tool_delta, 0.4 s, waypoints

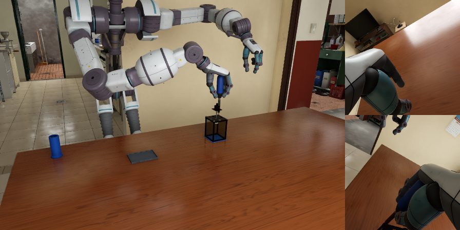R 227 309 1199, 15 99 5, 96 -16 22, 17, tips 21 38 153, 33 75 154, 9 74 155. L 435 228 1421, 0 100 0, -55 0 84, 19, tips 21 -31 153, 23 -85 155, 8 -54 93. Base. Camera 522, 0 33 94, 100 0 0

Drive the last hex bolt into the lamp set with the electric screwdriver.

R500498505500500500485t502520494i498485494m500494498 L500500500500500500499t500500500i500500500m500500499 B500500500
